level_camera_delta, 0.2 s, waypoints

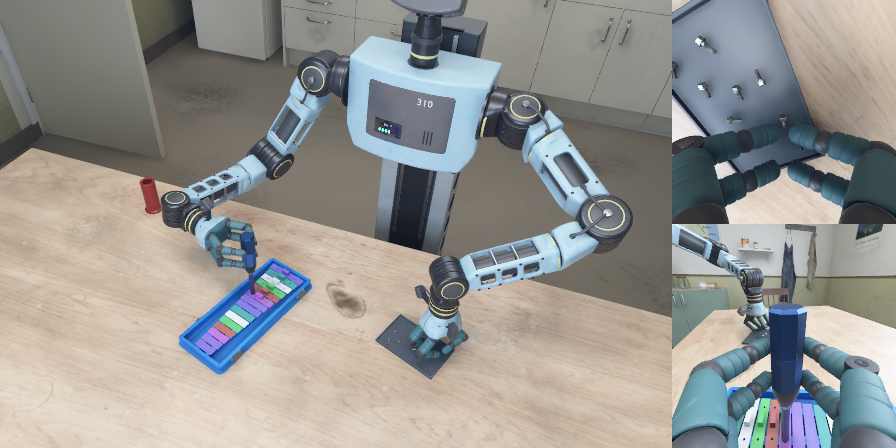R -172 836 831, 82 6 -56, -56 -2 -83, 22, tips 19 -17 128, 19 21 131, -19 21 131, -19 -17 129. L 246 981 682, 3 100 -6, 90 0 43, 6, tips 19 11 109, 19 -11 109, -19 -11 109, -19 11 109. Base. Camera 987, 2 67 74, 100 -3 0

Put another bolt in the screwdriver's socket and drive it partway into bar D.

R500486500501500499485t500523489i500460476m500461477r500535479 L498510499500502500499t500500500i500500501m500499500r500500500 B500501500
